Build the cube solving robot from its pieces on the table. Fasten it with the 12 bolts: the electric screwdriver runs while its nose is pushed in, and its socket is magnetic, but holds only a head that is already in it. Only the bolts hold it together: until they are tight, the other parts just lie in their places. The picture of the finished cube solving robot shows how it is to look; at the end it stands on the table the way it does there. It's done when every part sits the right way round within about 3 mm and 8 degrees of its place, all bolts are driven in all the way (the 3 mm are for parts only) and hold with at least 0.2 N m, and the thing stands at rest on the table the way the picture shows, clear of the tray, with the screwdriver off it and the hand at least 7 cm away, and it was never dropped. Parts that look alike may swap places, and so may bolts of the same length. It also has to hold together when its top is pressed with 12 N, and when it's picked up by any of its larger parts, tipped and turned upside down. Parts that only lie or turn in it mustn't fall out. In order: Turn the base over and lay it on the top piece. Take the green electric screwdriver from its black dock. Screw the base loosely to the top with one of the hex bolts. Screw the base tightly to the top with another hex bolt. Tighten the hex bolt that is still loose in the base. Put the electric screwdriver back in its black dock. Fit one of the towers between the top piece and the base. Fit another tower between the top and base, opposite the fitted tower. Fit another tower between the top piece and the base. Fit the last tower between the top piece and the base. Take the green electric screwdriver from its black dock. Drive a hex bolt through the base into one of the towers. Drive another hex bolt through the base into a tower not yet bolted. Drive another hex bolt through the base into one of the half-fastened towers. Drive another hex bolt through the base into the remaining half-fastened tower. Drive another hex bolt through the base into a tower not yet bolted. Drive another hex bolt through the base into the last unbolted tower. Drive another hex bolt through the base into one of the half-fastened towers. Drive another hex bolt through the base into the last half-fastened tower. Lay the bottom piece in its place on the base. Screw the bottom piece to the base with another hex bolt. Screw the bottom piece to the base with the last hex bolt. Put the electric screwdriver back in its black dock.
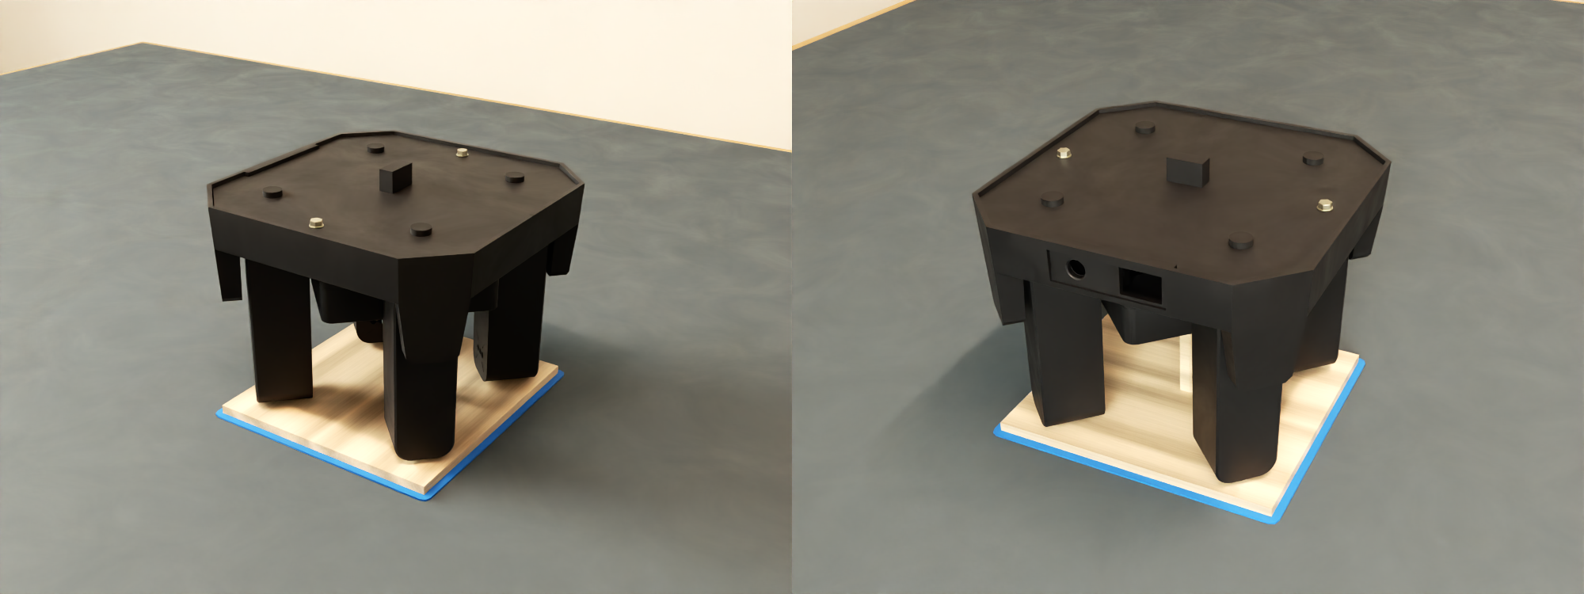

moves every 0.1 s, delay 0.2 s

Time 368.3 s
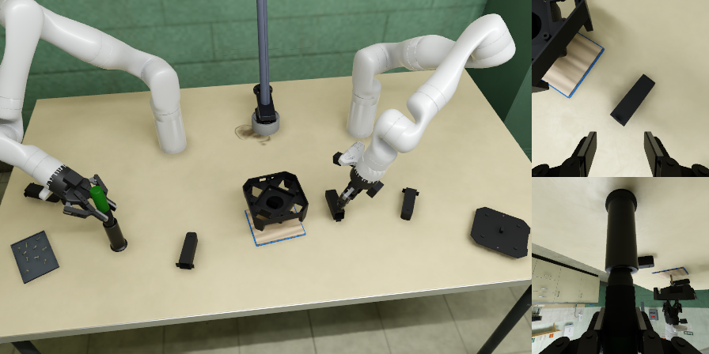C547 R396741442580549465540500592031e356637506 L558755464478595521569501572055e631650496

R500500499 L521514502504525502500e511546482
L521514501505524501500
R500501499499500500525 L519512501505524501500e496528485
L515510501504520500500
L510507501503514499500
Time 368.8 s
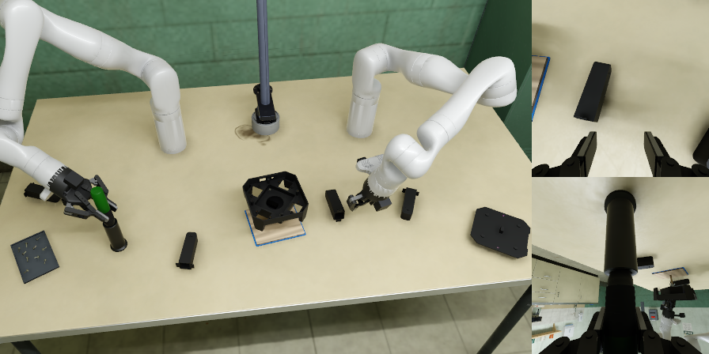C547 R397742442580549465540500592030e355637506 L569762465486592536594501534055e640673487

L504503500501507499500
hold
R500500501
hold
L500500500
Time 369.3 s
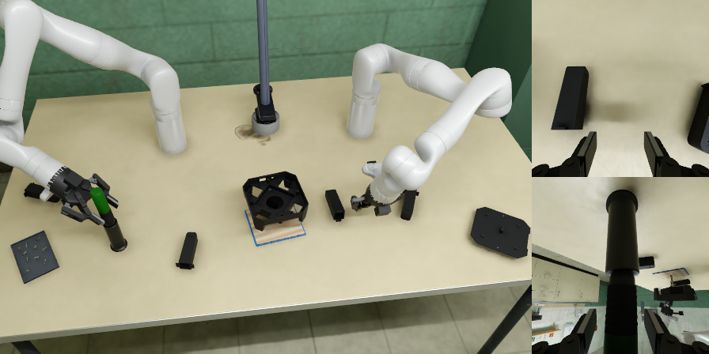C547 R397742441580548465540500592056e355637506 L573765465492591540599501517055e638678483

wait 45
L499500501
L495500504
L490501507
L482501512
L475501516
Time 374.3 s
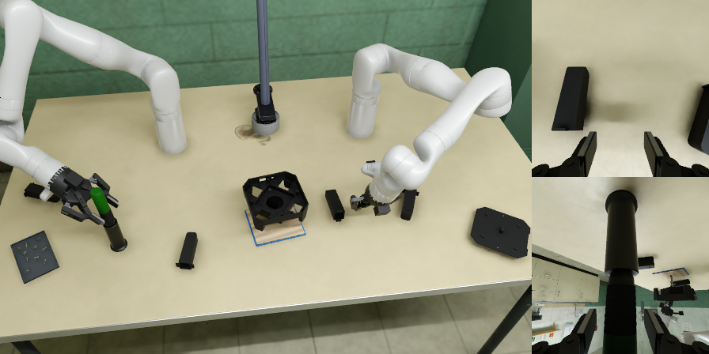C547 R397742442580548465540500592056e355637506 L572765466493591540599500517055e638678483

L469500521
L468500522e485498492
L471503520
L477507517
L484512513
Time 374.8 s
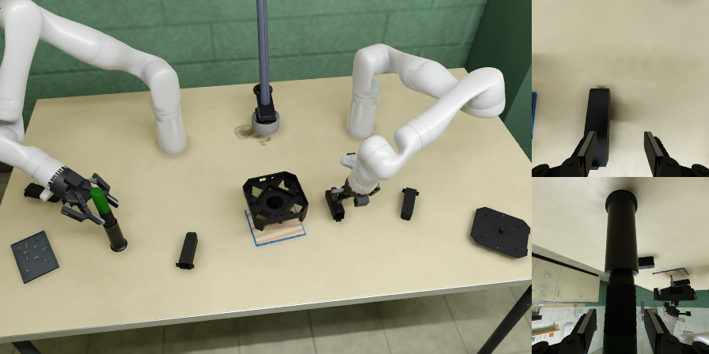C547 R397742442580548465540500592056e355637506 L558765475493591540599500517055e631676480

L491516510
L496517507
L499516504
L500511502
L500507501
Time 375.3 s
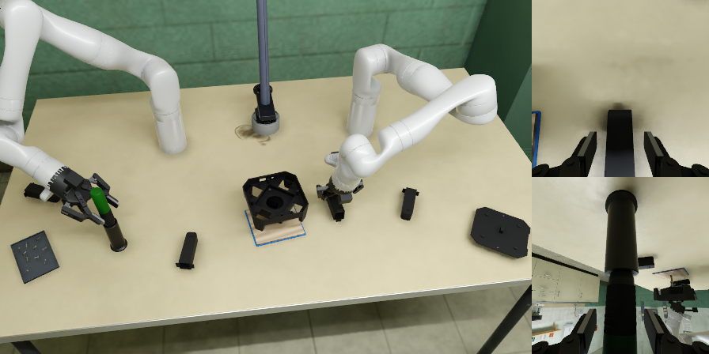C547 R397742442580548465540500592056e355637506 L551772481493591540599500517055e627679477

L500503500
hold
hold
L500500500500499500460
L500500500500499500460
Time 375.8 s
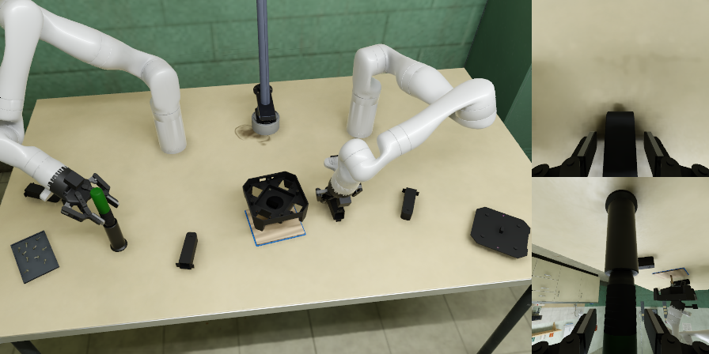C547 R397742442580548465540500592056e355637506 L551776482493591540599500517055e627681476

L500500500500500500460
L500500500500500500464
hold
hold
hold
hold
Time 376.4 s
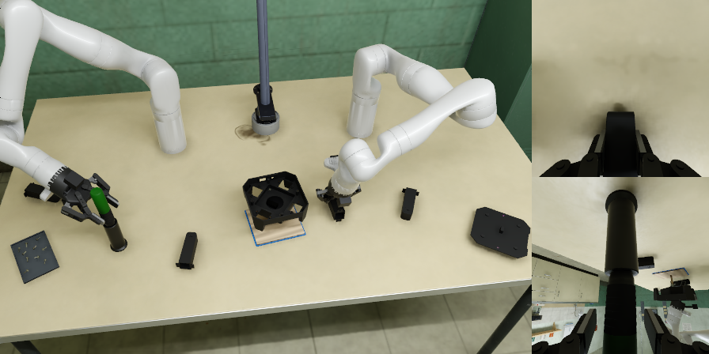C547 R397742442580548465540500592056e355637506 L551776482492591540598500518029e627681476

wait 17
L500497500
L501494500
L500486499
L500480500e501490504
L499475500498497499500
L499474500497492499500
L499477498495485499500e507466518
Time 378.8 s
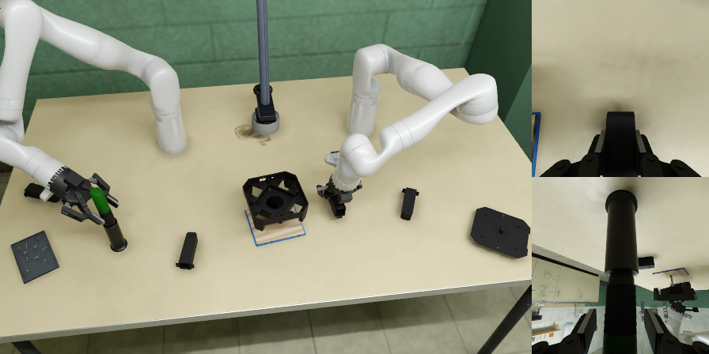C547 R397742442580548465540500592056e355637506 L551770482492591540598500518029e628678478

L499484497493478498500
L498489497492475497500e504459525
L499492496492473496500e492447530
L499493495491471495500e477436536
L499493496491469493500e461431540
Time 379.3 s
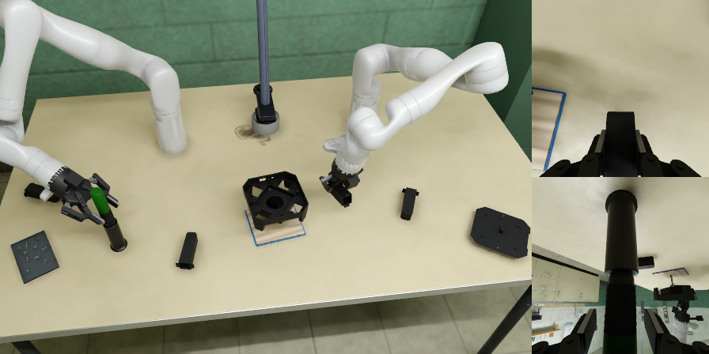C547 R396742442580548465540500592056e355637506 L550760481486595527588499547029e630660488

L499492496491468492500e445433543
L500491495492467491500e438443542
L501491495493468490500e437457537
L500491496495470489500e439470530
L500492496496471489500e443480523
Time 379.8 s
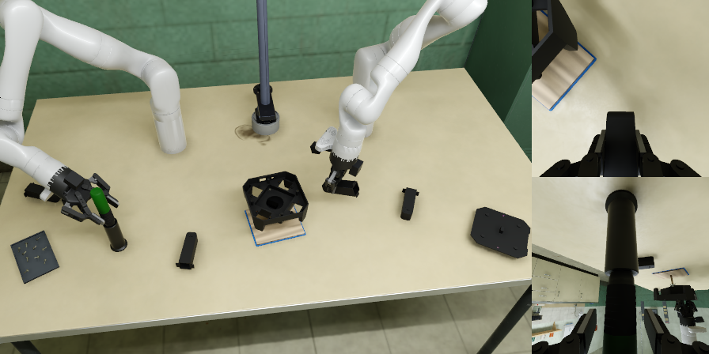C547 R397742442580548465540500592056e355637506 L549757479492599506548499588029e606627507

L499492496497472490500e449489517
L499493497499474490500
L499494497500475490500
L500495498501475490500
L500495498503473490500
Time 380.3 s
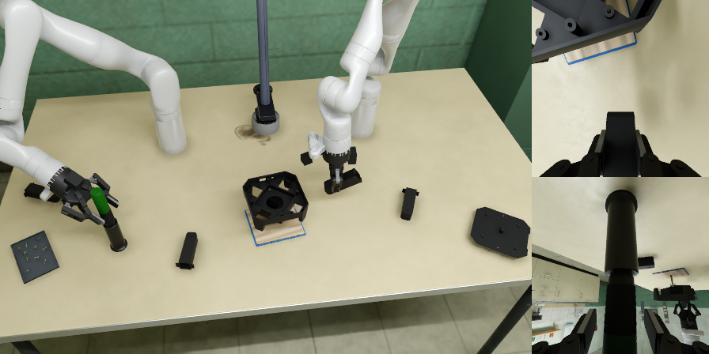C547 R397742442580548465540500592056e355637506 L550753476509600501496500600029e579617517

L499494498504470489500
L499493498506467489500
L498493498508465489500
L499493497510463489500
L498493498511463491500
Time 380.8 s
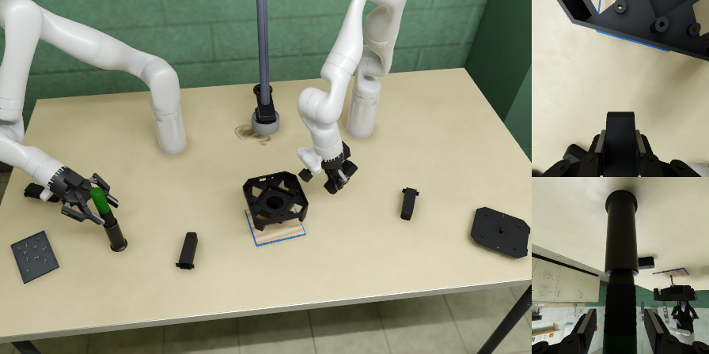C547 R397742442580548465540500592056e355637506 L549749475524596516445500583029e568623510

L498494498512465493500
L498494498513466495500
L499494498514465497500
L498493497514464498500
L498492496514464500500
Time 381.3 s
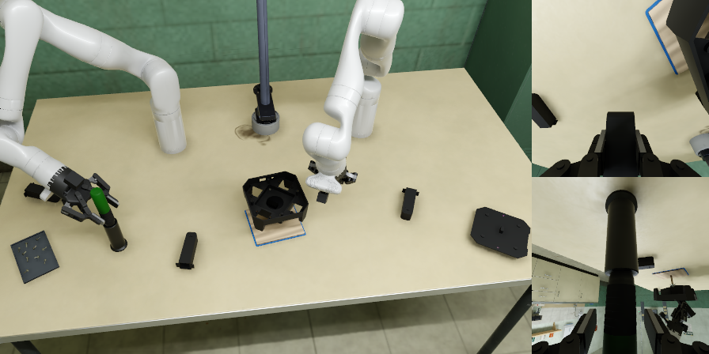C547 R397742442580548465540500592056e355637506 L548745474516586548405500531029e564635496

L497492496513465502500
L498492496513464504500
L497492496513463506500
L497492495512462508500
L496492495511463509500
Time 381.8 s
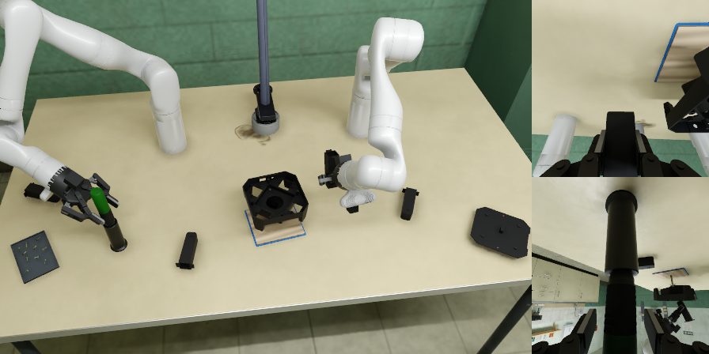C547 R397742442580548465540500592056e355637506 L546740473477572566406501467029e576643486

L498492495509467509500
L499492495506472508500
L500494497504479506500
L500496498502486504500
L501498499501493502500
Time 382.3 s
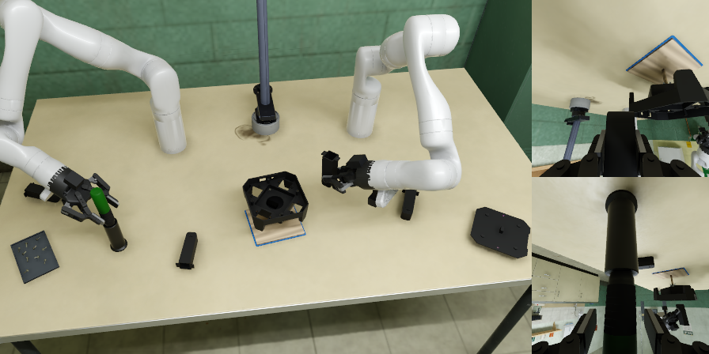C547 R397742442580548465540500592056e355637506 L544736470432554549442501419029e594641489

hold
hold
hold
hold
hold
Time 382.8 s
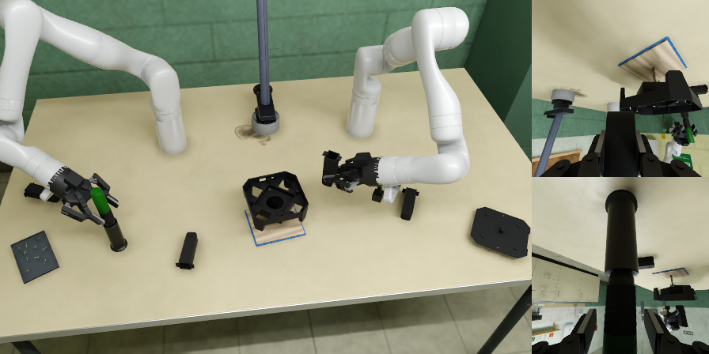C547 R397742442580548465540500592056e355637506 L544735470424550541453501412029e598639491

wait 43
R499499500
R495497502
R489494505
R480490509
R474486512500500500460
R473482516500498501460
R479480520501495501460
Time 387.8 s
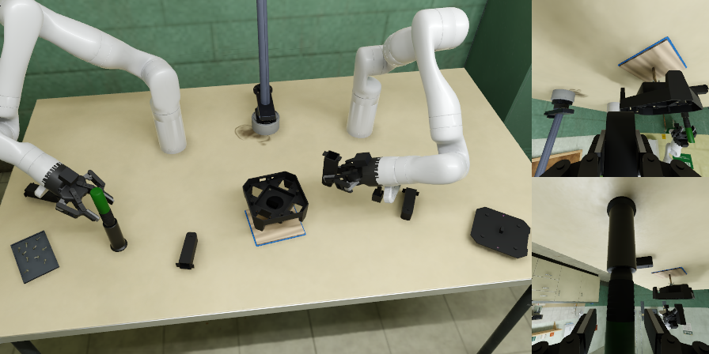C547 R392739444580548465540500592056e355636508 L544735470424550541453501412029e598639491

R491479523501490503473
R506480527502484505500
R525481529502478507500
R539483530502474509500
R548482527501471509500
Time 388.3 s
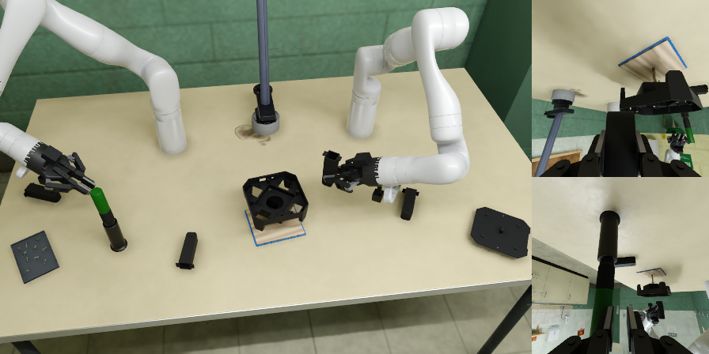C547 R384729455582553476528501596012e358631513 L544735470424550541453501412029e598639491

R550482524500471510500e540478498
R551484521499471510500
R551485518498472510500
R550486516498472509500
R551487515497472509500
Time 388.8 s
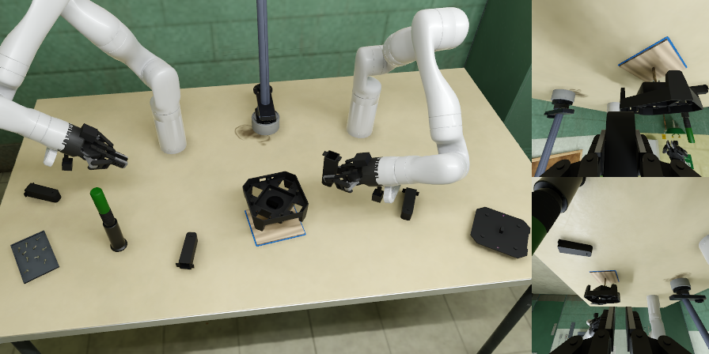C547 R408720469573567515479502598013e378619513 L544735470424551541453501412029e598639491

R552488513496472508500
R553488511494472508500
R552488509493472507500
R552487507493472506500
R550489506493474505500
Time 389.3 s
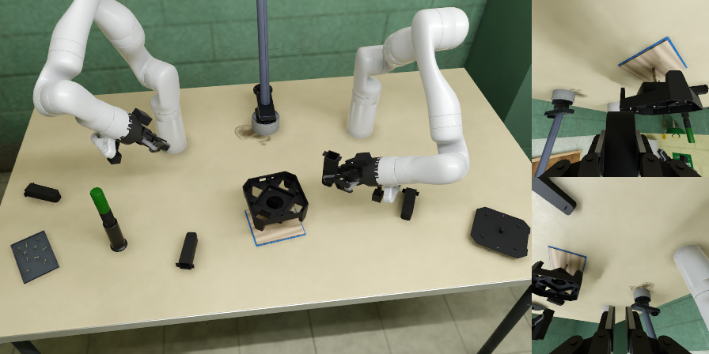C547 R435713477546579541433501574013e398612513 L544735470424551541453501412029e598639491

R550490505492475505500e521501491
R551492502492475504500
R553493500491473503500
R554494499491473502500
R555494499490473501500
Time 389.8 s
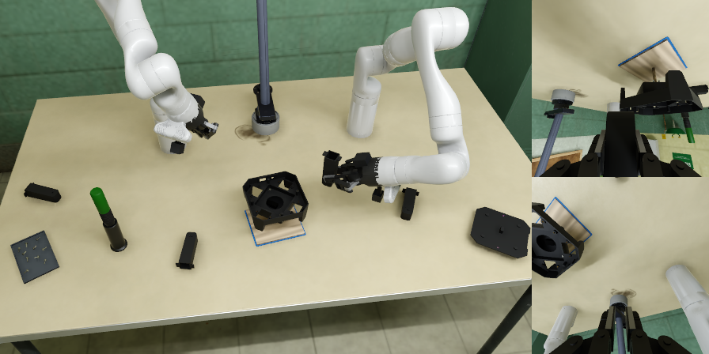C547 R462707481516588544406501533013e412612510 L544735470424551541453501412029e598639491

R555495496490473500500
R555495494490472499500
R554496492490473498500
R554496491490473497500
R553496489491473496500
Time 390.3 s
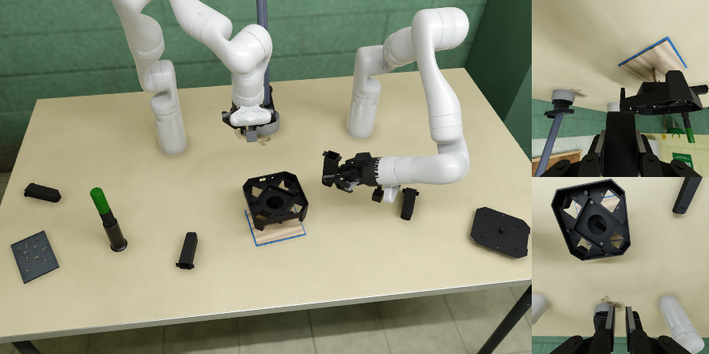C547 R491704480495595531402501482013e431617499 L544735470424551541453501412029e598639491

R553496487491473495500
R553498485491473494500
R552500485492473494500e537521491
R549503483493474494500
R544505482494477493500
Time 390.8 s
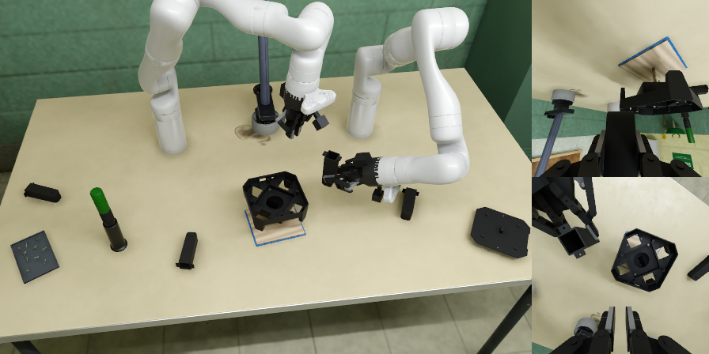C547 R520702475493599511423502437013e453626493 L544735470424551541453501412029e598639491

R533508484496483494500
R522509488497489496500
R510509493498494498500
R502507497
R498504498
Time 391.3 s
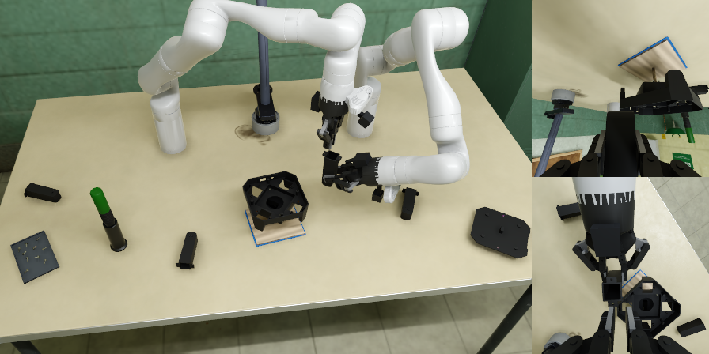C547 R541705468500600502451501413013e467636490 L544735470424551541453501412029e598639491

R499501499500500499500
hold
hold
hold
hold
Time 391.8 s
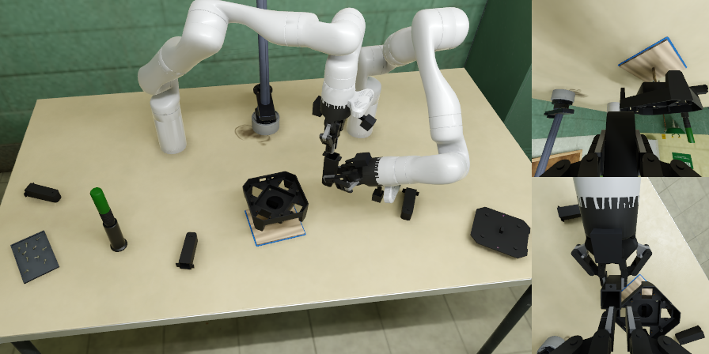C547 R542707467501600501453501412013e467636490 L544735470424550541453501412029e598639491

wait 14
R500501500
R500504500
R500508500
R500512499
R500513499500501500500
R500513499
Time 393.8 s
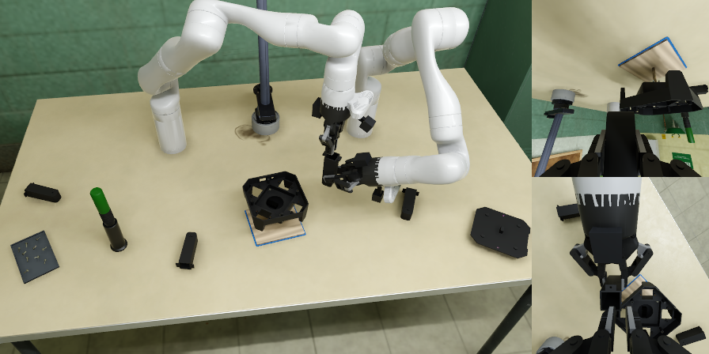C547 R542708467501600501453501412013e466636489 L544735470424550541453501412029e598639491

R500511500
R500510500
R500507500
R500505500
R500502499499500500500
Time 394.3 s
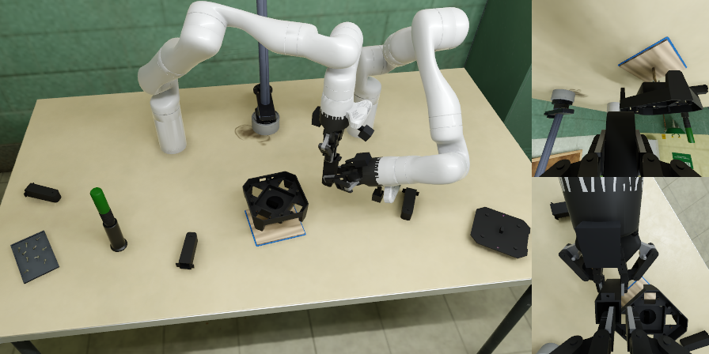C547 R542715467501600501452501412013e466637488 L544735470424550541453501412029e598639491

R500501500
hold
hold
R500500500500500500488
hold
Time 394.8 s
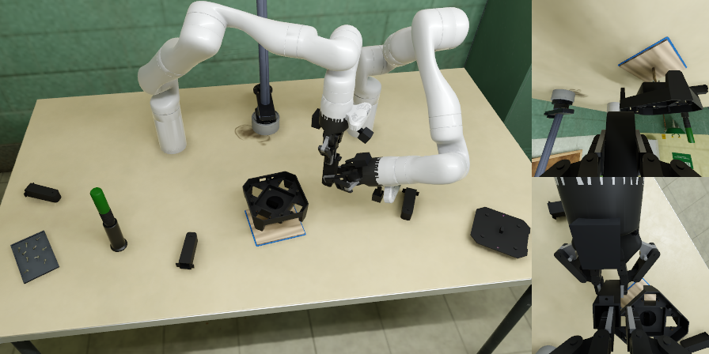C547 R542716467501600500452500412013e466637488 L544735470424550541453501412029e598639491

hold
hold
hold
hold
hold
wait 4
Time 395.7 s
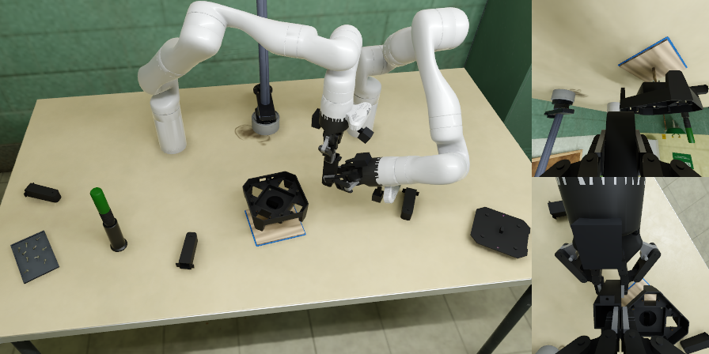C547 R542716467501600500452500412002e466637488 L544735470424550541453501412029e598639491

hold
hold
hold
hold
hold
L500500500500500500523
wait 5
R500499500
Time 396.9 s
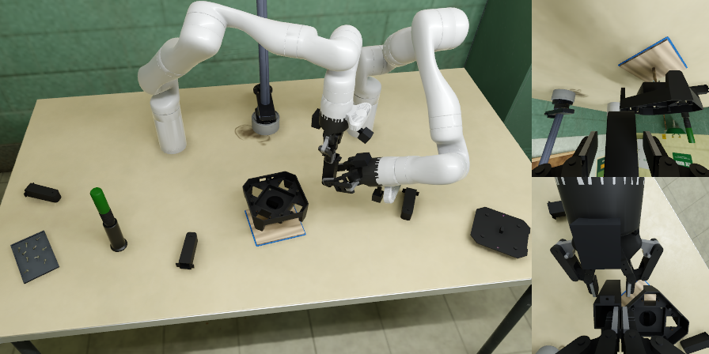C547 R542716467501600500452500412002e466637488 L544735470424550541453501412052e598639491

L501499499
L504496497
L510493494
L514491492
L515490491
L515490491500500501500
L513492493
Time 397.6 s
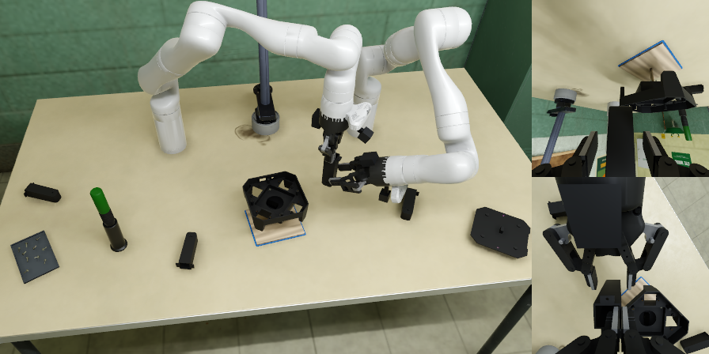C547 R542716467501600500452500412002e466637488 L549732467424551541453501412052e599639491

L509495496
L504497498
hold
hold
hold
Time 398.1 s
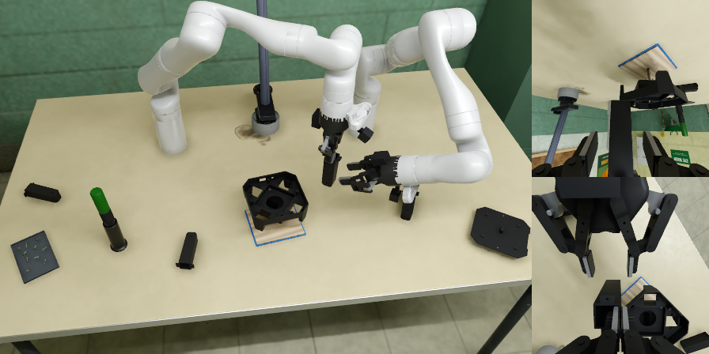C547 R542716467501600500452500412002e466637488 L554729464424550541453500412052e602640491

hold
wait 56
R499500500 L501501500500501499503
R493501502 L505503502498503497500
R486501504 L512506504496506495500
R477499506 L523511507492511490500
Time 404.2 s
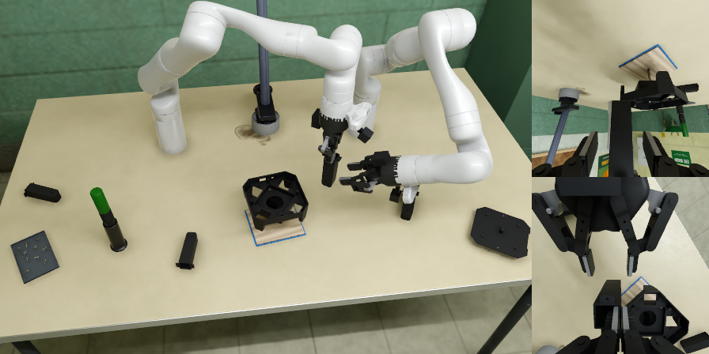C547 R541716467500600500452500412002e466637488 L554729464425551542452501412052e602640491

R468499508e467482502 L533517510489516485500
R460501511 L539519512485520482500
R457504513 L543522512482522482500
R461506511501501500500 L544522512481523483500
R468507508 L545522512480522484500e480474529
